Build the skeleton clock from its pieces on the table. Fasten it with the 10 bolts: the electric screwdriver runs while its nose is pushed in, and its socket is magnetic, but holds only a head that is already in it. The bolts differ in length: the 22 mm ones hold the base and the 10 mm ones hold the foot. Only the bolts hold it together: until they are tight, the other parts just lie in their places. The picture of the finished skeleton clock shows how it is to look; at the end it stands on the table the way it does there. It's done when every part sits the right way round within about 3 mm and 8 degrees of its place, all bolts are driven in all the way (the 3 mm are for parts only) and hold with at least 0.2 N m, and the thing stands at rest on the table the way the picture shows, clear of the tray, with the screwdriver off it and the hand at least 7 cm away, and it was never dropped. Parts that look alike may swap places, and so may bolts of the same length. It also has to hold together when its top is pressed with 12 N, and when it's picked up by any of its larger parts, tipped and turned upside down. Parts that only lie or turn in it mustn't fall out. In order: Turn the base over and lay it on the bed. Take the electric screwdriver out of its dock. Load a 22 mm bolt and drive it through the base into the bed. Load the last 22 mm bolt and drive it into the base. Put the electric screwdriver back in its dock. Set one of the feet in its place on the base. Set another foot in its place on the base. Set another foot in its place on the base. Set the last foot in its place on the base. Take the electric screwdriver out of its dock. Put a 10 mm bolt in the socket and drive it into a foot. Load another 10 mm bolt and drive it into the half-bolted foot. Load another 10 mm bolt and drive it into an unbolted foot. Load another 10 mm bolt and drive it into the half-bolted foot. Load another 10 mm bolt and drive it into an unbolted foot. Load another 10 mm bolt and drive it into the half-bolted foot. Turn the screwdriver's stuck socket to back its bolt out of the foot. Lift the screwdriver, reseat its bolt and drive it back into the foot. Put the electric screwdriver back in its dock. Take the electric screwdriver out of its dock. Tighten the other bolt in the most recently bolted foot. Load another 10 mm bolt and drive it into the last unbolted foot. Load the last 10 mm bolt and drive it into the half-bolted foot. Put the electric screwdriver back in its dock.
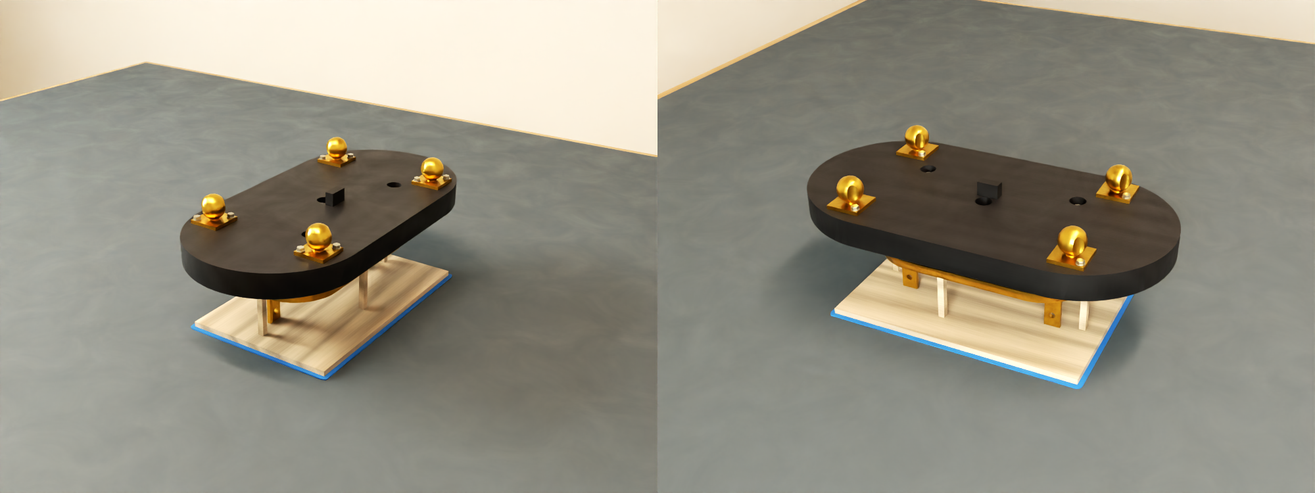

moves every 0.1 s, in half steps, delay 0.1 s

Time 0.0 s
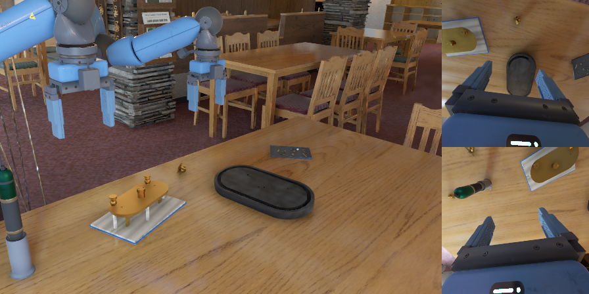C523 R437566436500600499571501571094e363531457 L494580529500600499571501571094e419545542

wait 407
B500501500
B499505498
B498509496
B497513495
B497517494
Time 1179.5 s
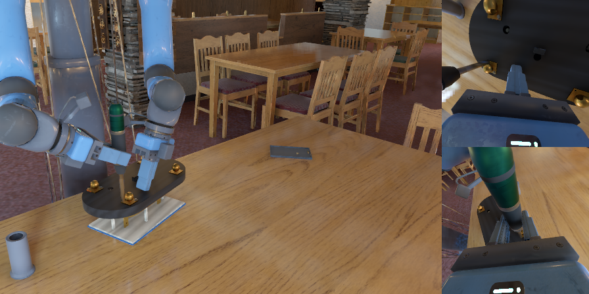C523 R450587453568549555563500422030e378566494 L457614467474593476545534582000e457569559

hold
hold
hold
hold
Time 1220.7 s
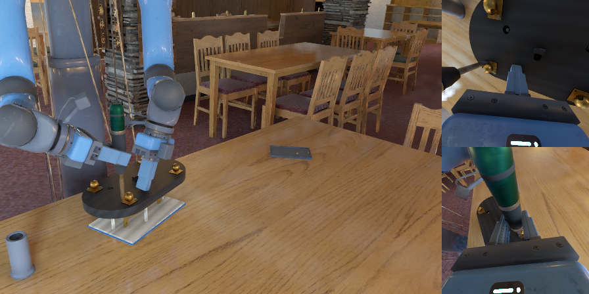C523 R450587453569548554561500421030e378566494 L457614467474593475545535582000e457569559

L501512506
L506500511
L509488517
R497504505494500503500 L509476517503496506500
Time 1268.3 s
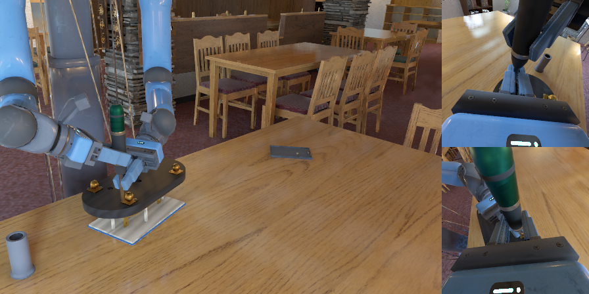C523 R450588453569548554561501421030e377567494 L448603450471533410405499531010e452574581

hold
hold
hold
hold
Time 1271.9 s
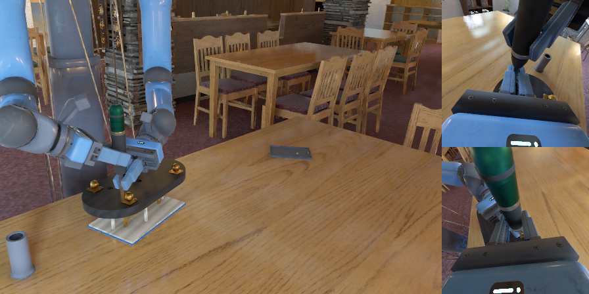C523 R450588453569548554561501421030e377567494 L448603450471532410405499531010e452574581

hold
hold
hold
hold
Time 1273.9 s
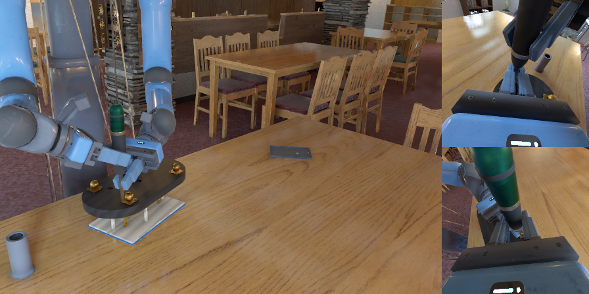C523 R450588453569548554561501421030e377567494 L448603450471533410405499531010e452574581

hold
hold
hold
hold
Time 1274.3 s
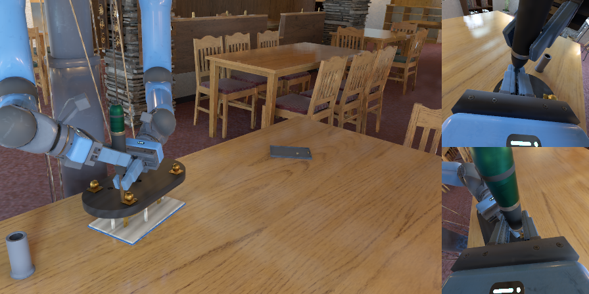C523 R450588453569548554561501421030e377567494 L448603450471533410405499531010e452574581

hold
hold
hold
hold
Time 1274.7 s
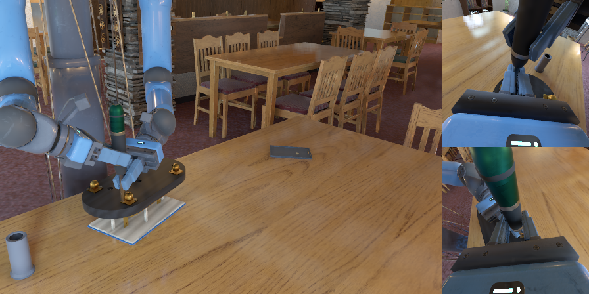C523 R450588453569548554561501421030e377567494 L448603450471533410405499531010e452574581

hold
hold
hold
hold
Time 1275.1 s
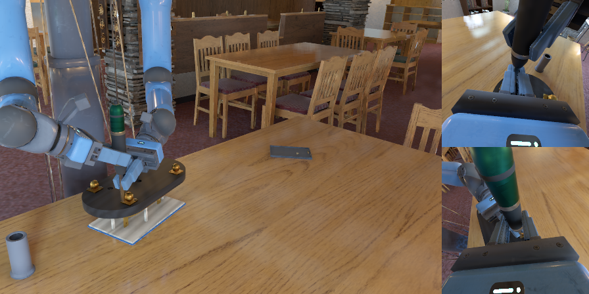C523 R450588453569548554561501421030e377567494 L448603450471532410405499531010e452574581

hold
R498502502 L500502502502500500515
L500502502502500500507
hold
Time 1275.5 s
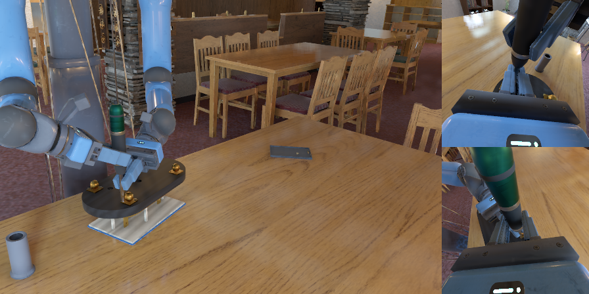C523 R450588453569548554561501421030e377567494 L448603450471533410405499530010e452574581

hold
L500500502500502500500
L500498500500508500500
L500496500500514500500
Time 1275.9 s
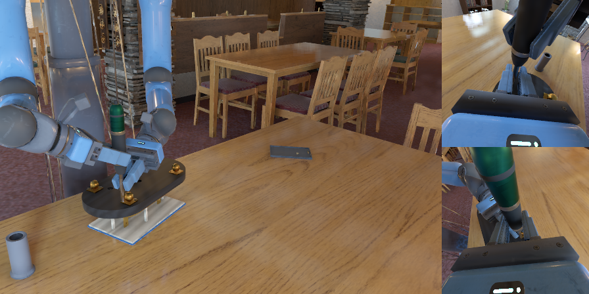C523 R450588453569548554561501421030e377567494 L448603451470533411405499532017e452574581

L500498500500520500500
L498500502500522500500
L498498502500522500500
L499498504500522500500
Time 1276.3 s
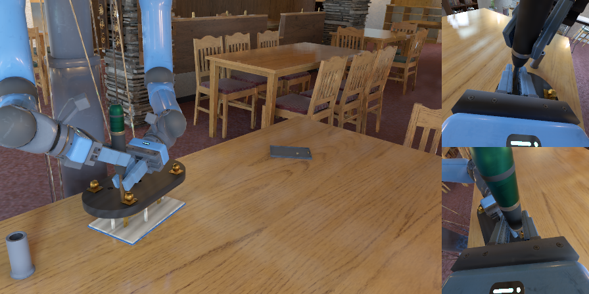C523 R450588453569548554562501421030e377567494 L448603451457533416411499545017e454573577

L500498502500522500500
L500500502500522500500
L498498502498522502500
L498498502498522502500
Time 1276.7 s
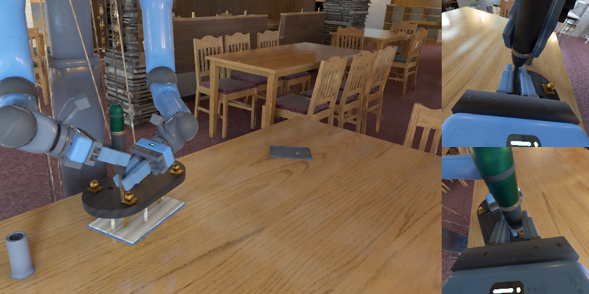C523 R450588453569548554562501421030e377567494 L448603451444532424420500560017e456572571

L498496500497522505500
L498494500495520507500
L498494500493520509500
L498494500493520509500
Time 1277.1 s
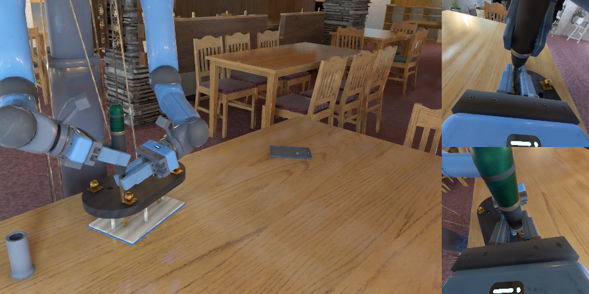C523 R450588453569548554562501421030e377567494 L447602451431527433430499572017e460570564

L498492502493520507500
L498492502493520507500
L498494502493520509500
L498494502495520509500
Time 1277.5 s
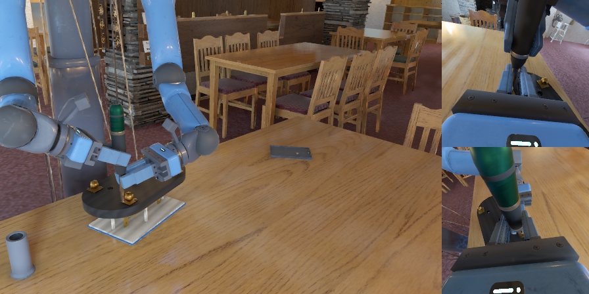C523 R450588453569548554562501421030e377567494 L447601451420519443442499581017e464567556

L498494502495518507500
L498494502495514505500
L500496502496508503500
L500496500
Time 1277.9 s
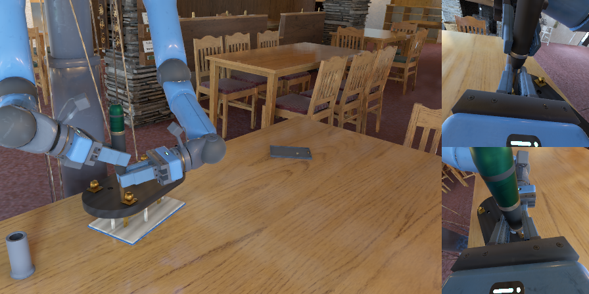C523 R450587453569548554562501421030e377567494 L447600452413513452452500588017e469562548

hold
hold
hold
hold
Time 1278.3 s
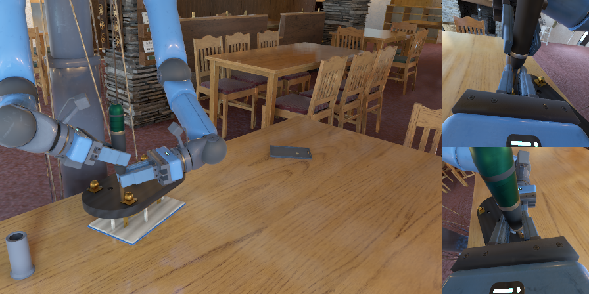C523 R450587453569548554562501421030e377567494 L447600452413513453452500588016e469562547

hold
hold
hold
hold
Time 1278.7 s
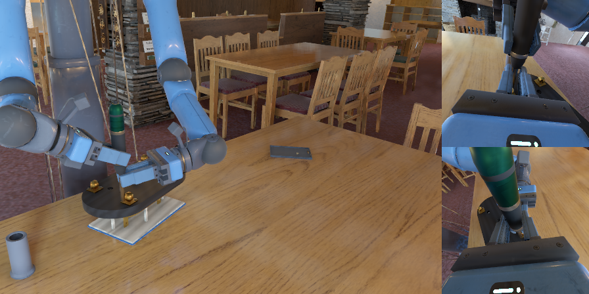C523 R450587453569548554562501421030e377566494 L447600452413513453452500588016e469562547

hold
hold
hold
hold
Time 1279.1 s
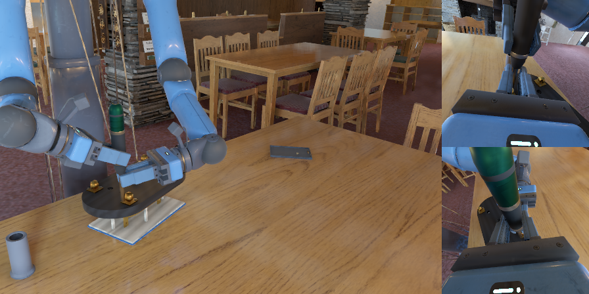C523 R450587453569548554562501421030e377567494 L447600452413513453452500588016e469562547

hold
hold
hold
hold
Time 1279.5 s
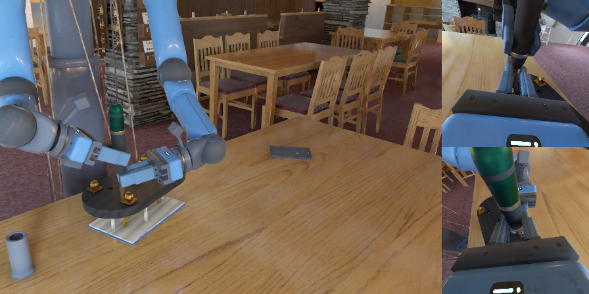C523 R450587453569548554562501421030e377567494 L447600452413513453452500588016e469562547

hold
hold
hold
hold
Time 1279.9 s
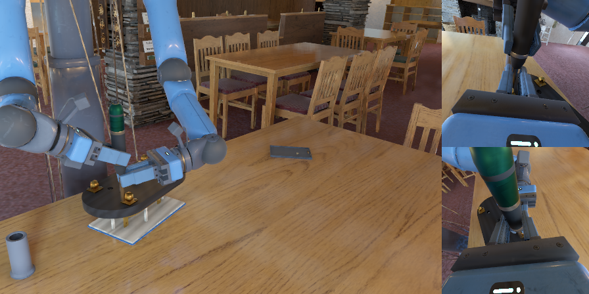C523 R450587453569548554562501421030e377567494 L447600452413513453452500588016e469562547

hold
hold
hold
hold
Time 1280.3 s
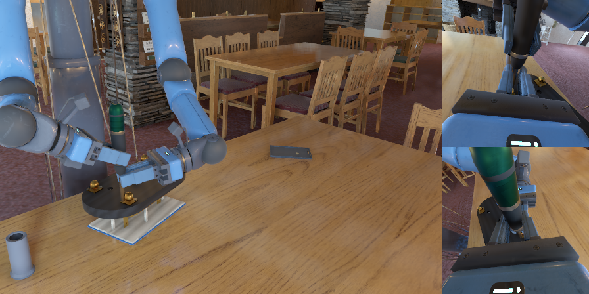C523 R450587453569548554562501421030e377567494 L447600452413513453452500588016e469562547

hold
hold
hold
hold
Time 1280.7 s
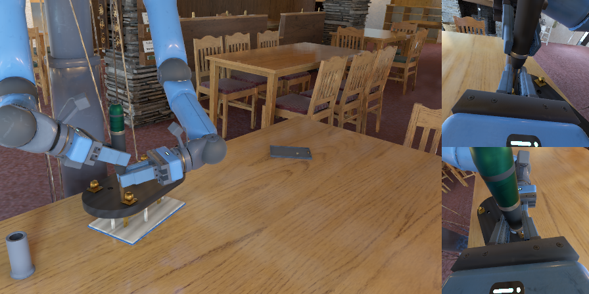C523 R450587453569548554562501421030e377567494 L447600452413513453452500588017e469562547

hold
hold
hold
hold
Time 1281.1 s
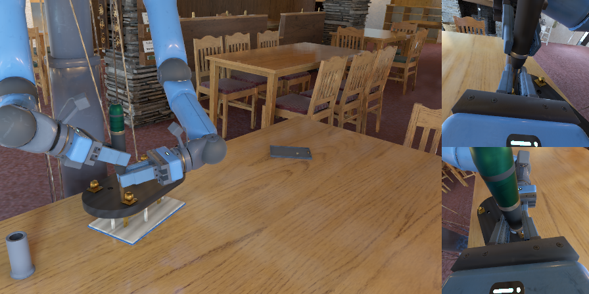C523 R450587453569548554562501421030e377567494 L447600452413513453452500588017e469562547

hold
hold
hold
hold
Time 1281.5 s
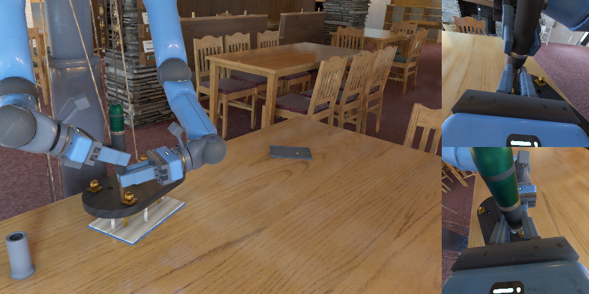C523 R450587453569548554562501421030e377567494 L447600452413513453452500588017e469562547

hold
hold
hold
hold
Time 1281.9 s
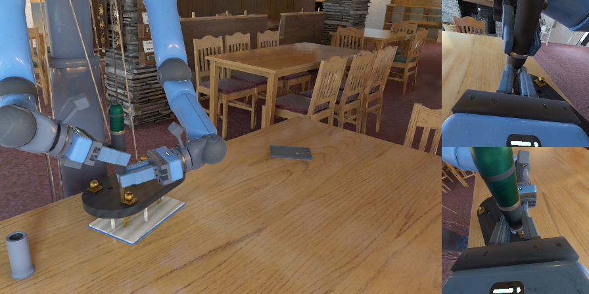C523 R450587453569548554562501421030e377567494 L447600452413513453452500588017e469562547

hold
hold
hold
hold
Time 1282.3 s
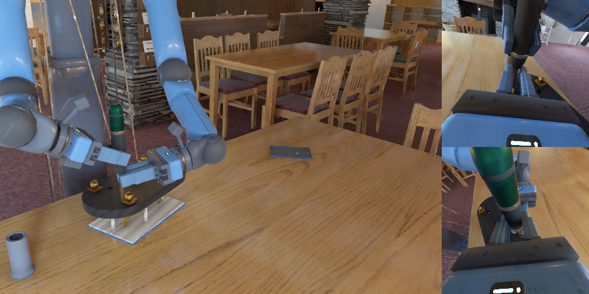C523 R450587453569548554562501421030e377567494 L447600452413513453452500588017e469562547

hold
hold
L500500500
hold
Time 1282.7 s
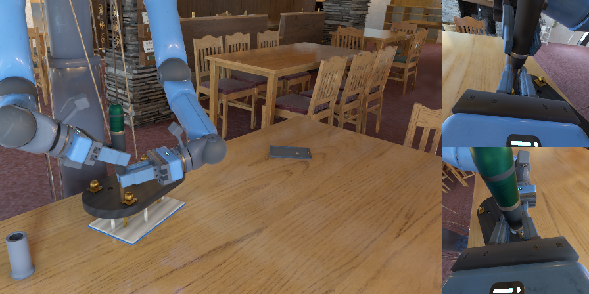C523 R450587453569548554562501421030e377566494 L447600452413513453452500588017e469562547

hold
L500500500500500500483
hold
L500500502
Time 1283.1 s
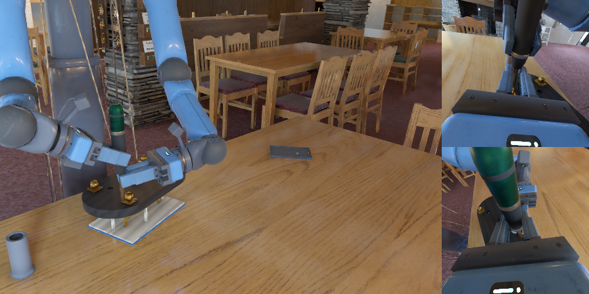C523 R450587453569548554562501421030e377567494 L447600451413513453452500588017e469561546

hold
hold
hold
hold
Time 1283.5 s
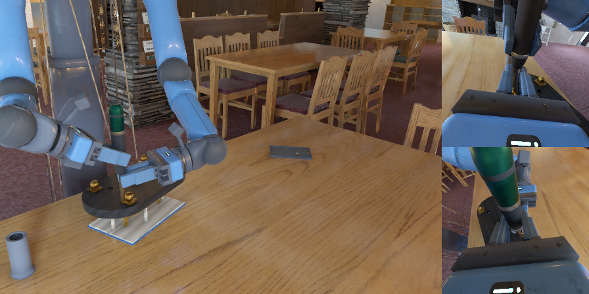C523 R450588453569548554562501421030e377567494 L448600452413513453452500588017e469561547

hold
hold
hold
hold
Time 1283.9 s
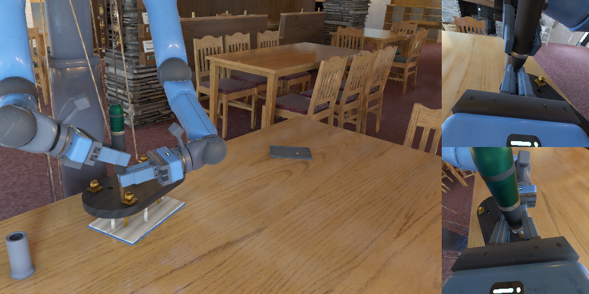C523 R450588453569548554561501421030e377567494 L448600452413513453452500588010e469561547

hold
hold
hold
hold
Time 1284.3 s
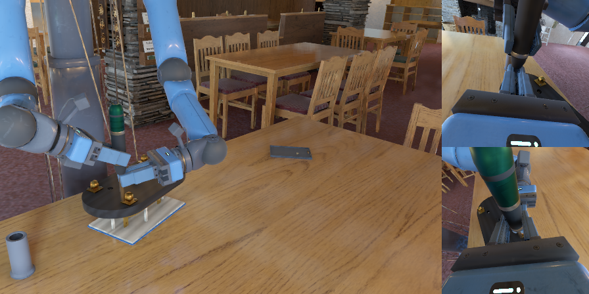C523 R450588453569548554561501421030e377567494 L448600452413513453452500588010e469561547

hold
hold
hold
hold
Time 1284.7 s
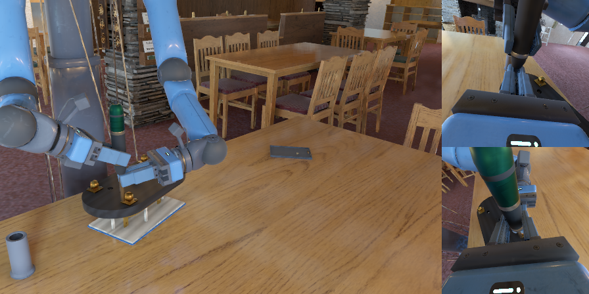C523 R450588453569548554561501421030e377567494 L448600452413513453452500588010e469561547

hold
hold
hold
hold
